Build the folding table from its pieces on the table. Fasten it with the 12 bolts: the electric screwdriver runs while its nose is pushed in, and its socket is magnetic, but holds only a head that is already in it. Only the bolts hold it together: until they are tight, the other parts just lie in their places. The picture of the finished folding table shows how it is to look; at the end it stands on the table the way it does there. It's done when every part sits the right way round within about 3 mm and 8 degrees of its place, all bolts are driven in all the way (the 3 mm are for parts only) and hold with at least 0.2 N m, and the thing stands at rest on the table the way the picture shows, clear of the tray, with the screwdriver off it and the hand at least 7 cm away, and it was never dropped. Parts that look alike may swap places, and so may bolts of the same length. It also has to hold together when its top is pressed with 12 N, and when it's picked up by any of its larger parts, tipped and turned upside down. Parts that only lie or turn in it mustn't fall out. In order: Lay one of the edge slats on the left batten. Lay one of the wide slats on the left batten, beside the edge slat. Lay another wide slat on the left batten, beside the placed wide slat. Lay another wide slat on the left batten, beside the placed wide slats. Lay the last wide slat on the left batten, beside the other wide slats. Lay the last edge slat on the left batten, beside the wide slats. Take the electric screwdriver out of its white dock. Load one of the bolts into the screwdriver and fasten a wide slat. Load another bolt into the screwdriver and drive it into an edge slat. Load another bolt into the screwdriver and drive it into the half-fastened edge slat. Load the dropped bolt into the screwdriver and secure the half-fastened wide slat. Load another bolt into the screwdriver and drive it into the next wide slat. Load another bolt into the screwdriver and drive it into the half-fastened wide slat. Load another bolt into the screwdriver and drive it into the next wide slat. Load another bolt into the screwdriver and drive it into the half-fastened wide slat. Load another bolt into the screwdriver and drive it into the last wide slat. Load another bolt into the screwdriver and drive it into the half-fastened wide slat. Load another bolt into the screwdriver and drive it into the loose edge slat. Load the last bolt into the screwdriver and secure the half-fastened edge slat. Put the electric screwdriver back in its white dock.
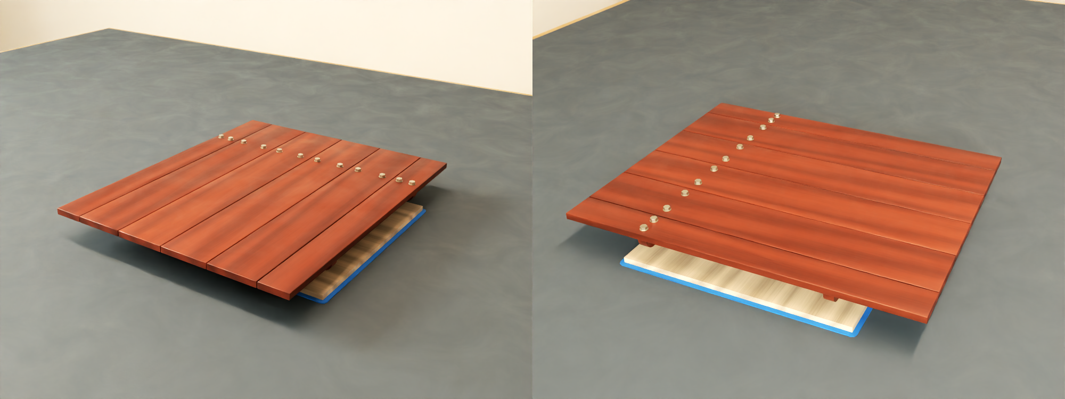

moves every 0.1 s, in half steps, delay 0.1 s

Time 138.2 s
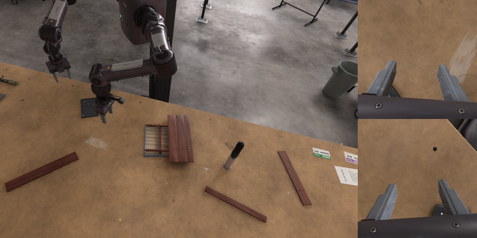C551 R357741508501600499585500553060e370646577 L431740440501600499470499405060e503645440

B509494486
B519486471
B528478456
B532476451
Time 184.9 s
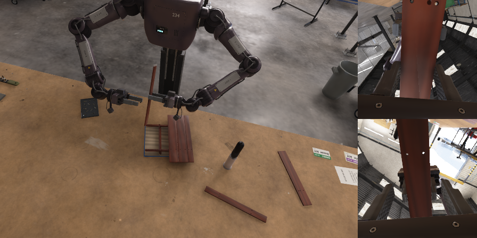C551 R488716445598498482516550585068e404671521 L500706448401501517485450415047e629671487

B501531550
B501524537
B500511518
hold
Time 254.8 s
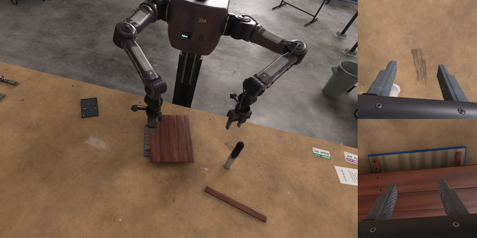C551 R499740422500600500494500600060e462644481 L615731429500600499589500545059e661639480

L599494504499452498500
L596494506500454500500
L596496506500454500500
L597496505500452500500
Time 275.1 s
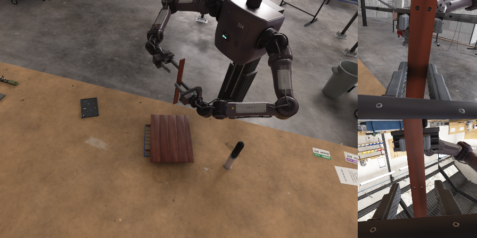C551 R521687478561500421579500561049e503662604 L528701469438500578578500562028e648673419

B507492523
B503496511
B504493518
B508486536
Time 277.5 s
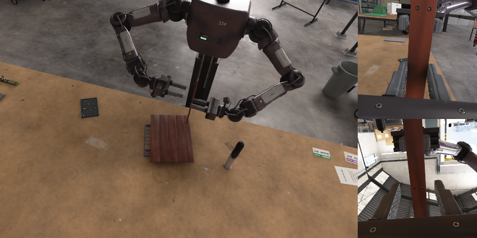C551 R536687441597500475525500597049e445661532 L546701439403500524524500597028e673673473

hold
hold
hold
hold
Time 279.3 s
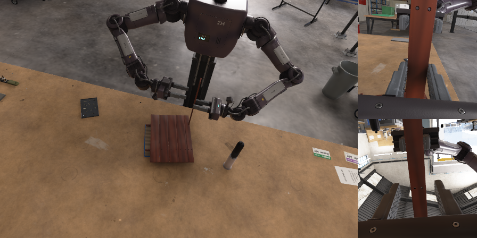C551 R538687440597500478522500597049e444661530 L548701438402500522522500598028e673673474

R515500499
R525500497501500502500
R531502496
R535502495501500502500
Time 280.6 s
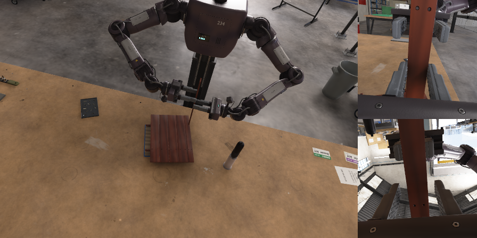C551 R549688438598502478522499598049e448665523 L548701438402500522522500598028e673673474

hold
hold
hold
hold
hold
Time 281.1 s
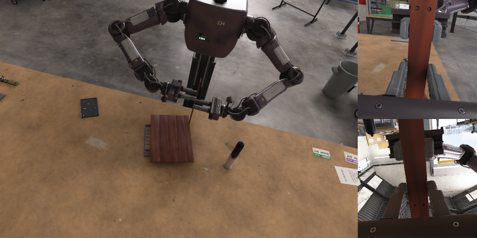C551 R549688438598502478522499598028e448665523 L548701438402500521521500598028e673673474

hold
R501498502500500500493
R501498502500500500504
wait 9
L501498502500500500521
hold
hold
hold
hold
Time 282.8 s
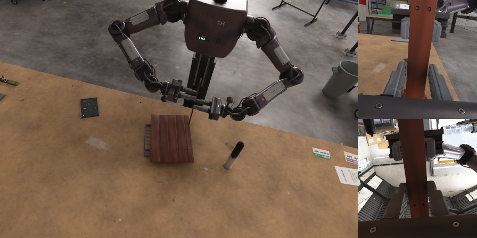C551 R549687437598502478522499598028e448665523 L548701438402500521521500598049e673673474

hold
L504500503
L512500501
L522498499
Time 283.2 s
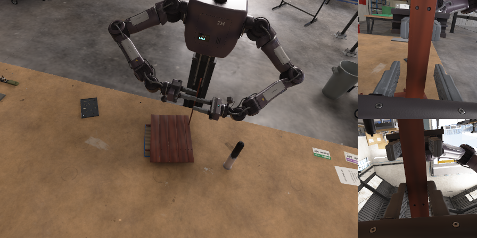C551 R549688437598502478522499598028e448665523 L549701438402500521521500598049e674672474

L535496495
L540498492
L532498494
L522498496
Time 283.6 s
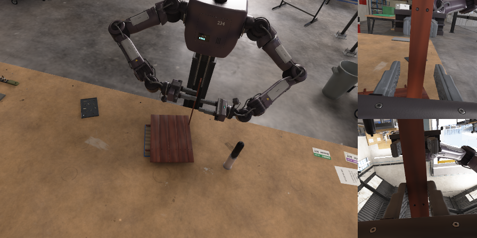C551 R549688438598502478522499598028e448665523 L557701436402500521521500598049e677670477

hold
L504500503
hold
hold
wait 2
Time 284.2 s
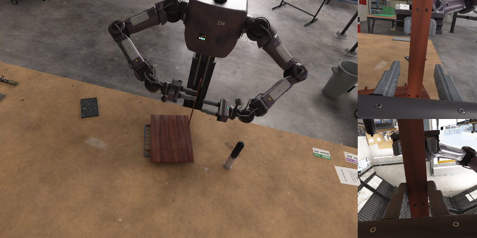C551 R549688437598502478522499598028e448665523 L558701436402500521521500598049e678669477

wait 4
R496504500504500503500 L507498501
R489512494510500507500 L517500499499500498500
R476528487520502515500 L532508494498500490500
R464548479533504524500 L547516491495500480500
R452560474543506531500 L557528489491500467500
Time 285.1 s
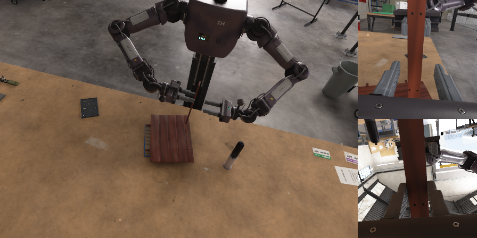C551 R545693435597513478524489597028e447663521 L563702434402505521521500598049e681665478

R447564472548508533500 L559540490489500452500
R442566470549512534500 L559544490487500444500
R443568472548514537500 L559544490487502440500
R440566471546518538500e520470444 L559542490487502440500
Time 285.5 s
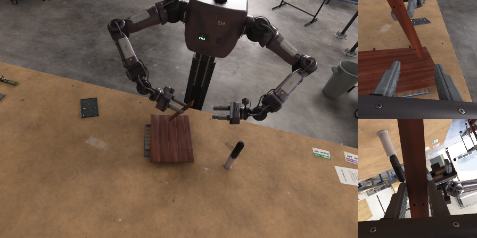C551 R532709427586548482539460583028e450658512 L578713431414548519521500598049e684655478

R436564468545522539500 L559542490488500442500
R432566468544528541500 L559542490487500440500
R429568467542530542500 L563540488486502438500e478480466
R429568467538532544500 L567540488486502438500
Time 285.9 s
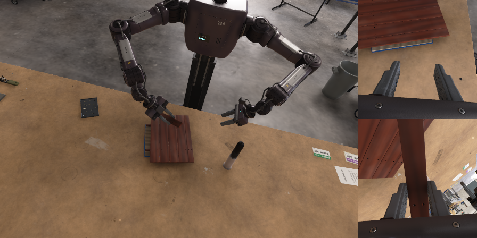C551 R517725419564576489567452556028e456653500 L592722428445582512522500598049e682650473

R433566470534534544500 L568540486486500438500
R435564471531536543500 L565536487487500440500e459488455
R438564472527538543500 L558532488487500444500e456478454
R444560475520534539500 L544522490489500457500e459474460
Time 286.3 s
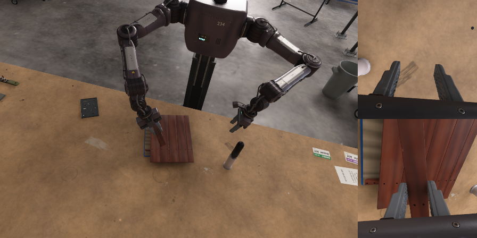C551 R504738413538592496589465527028e470651486 L606729425481598504522500598049e675647465

R453554480515528533500 L529512495493500470500e469478471
R470546488510518522500 L515506499497500484500
R487540495504510514500 L506502504
R494530501
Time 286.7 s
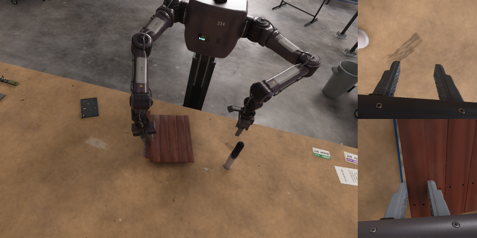C551 R494749408518598501598482507028e485655477 L612732424500600500522500598049e672644462

R498518505
R499508507
hold
R501500506
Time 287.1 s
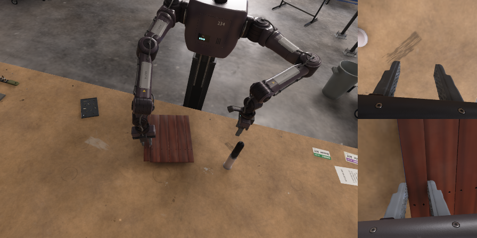C551 R494753408516599501599484506028e488657477 L612732424500600500522500598049e672644462

hold
hold
hold
hold
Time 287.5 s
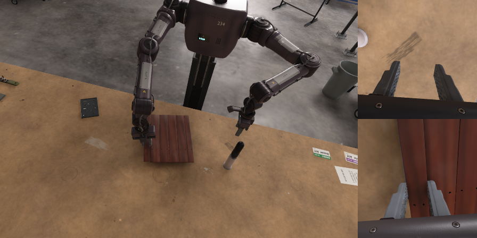C551 R494753408516599501599484506028e488657477 L612732424500600500522500598049e672644462

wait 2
R502500508
R502502508
R502504508
R502504508501500502500
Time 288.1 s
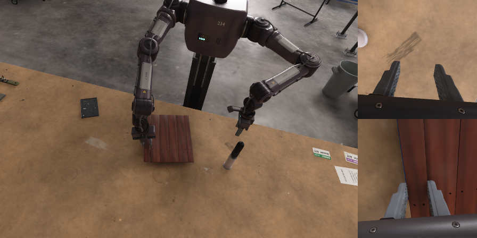C551 R494754408516599501599484506028e488657477 L612732424500600500522500598049e672644462

R500506509
R501506511
R502504510502500499500
hold
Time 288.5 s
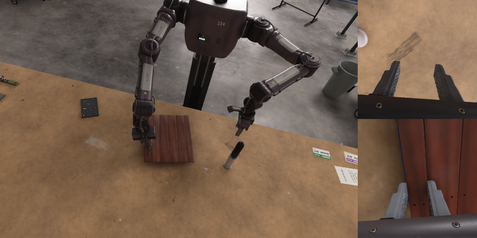C551 R494756408515599502599484506028e491658476 L612732424500600500522500598049e672644462

hold
R502500508
hold
hold
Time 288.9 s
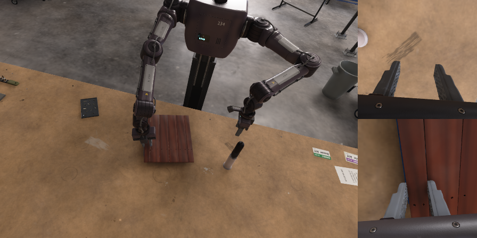C551 R494756408515599502599484506028e492659476 L612732424500600500522500598049e672644462

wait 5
R502498508498502501514
R502498508498502501513
hold
hold
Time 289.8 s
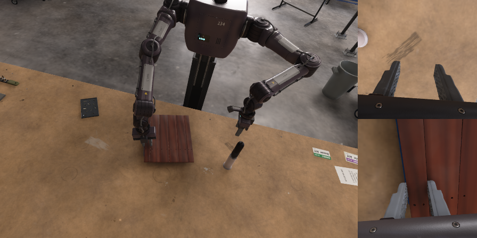C551 R494756408515599502599485505028e490658476 L611732424500600500522500598049e672644462

hold
hold
R498494505
R498490505
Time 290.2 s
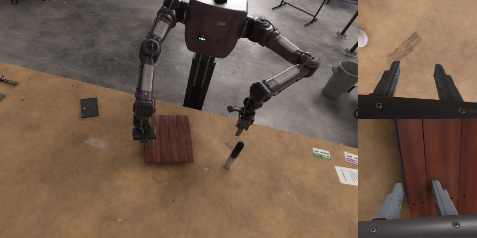C551 R495756408515599502599485505041e490658476 L612732424500600500522500598049e672644462

R499480507500494500500
R499470512498484501500
R497464517495466503500
R491468524491444504500 L499498503
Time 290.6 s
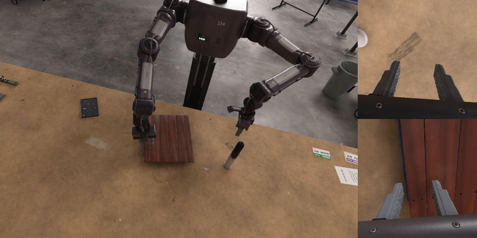C551 R494751409514599502598486514041e484654478 L612732424500600500522500598049e672644462

R489472529489424505500e458462515
R488476532489408505500
R491476533490402507500
R491478533493404508500
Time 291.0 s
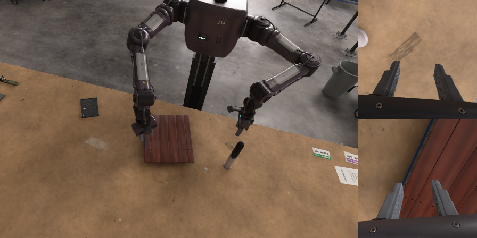C551 R492745416508600501564494577041e473645482 L612732424500600500522500598049e672643462

R490478531494410507500
R491482528494416507500e488464508
R493484523496432506500 Le496500495
R494488516498454505500e498480501
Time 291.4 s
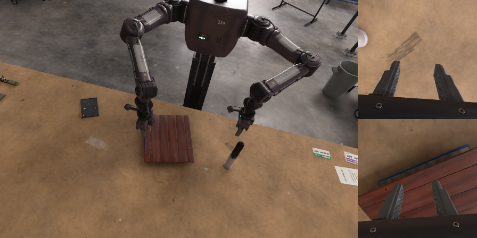C551 R490741421502600500512500599041e469638485 L612732424500600500522500598049e671642461

R495494513501474502500
R499490503500490500500
R500498504500498500500
hold
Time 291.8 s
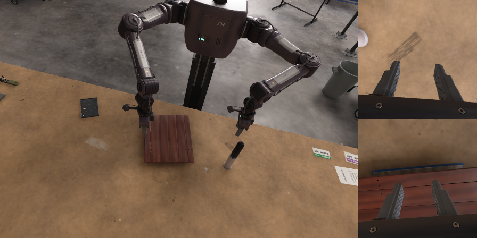C551 R490740422501600500494500600041e468636486 L612732424500600500522500598049e672644462

hold
hold
hold
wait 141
Le493492494
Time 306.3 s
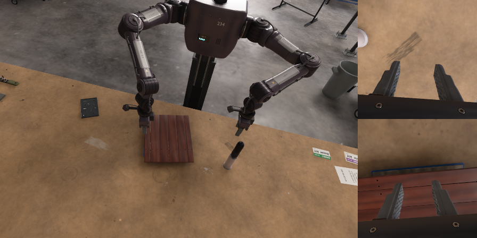C551 R490740422501600500495500600041e468636486 L612732424500600500522500598049e672644462

L499490503499494498500
L499478503499484498513e496484495
L501458502500470500500e499470498
L501438497500458500500e497454499
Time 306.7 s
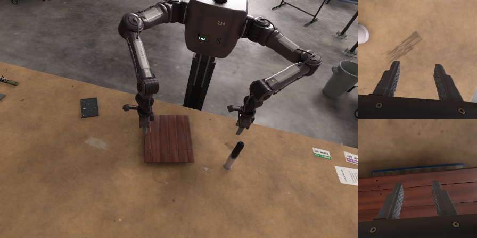C551 R490740422501600500495500600041e468635486 L612727424500600500509500600049e672639462

L497430488500450500500e488444493
L493430475500446500500e477440489
L487432458500444500500e464438484
L483438446500444500500e450438479
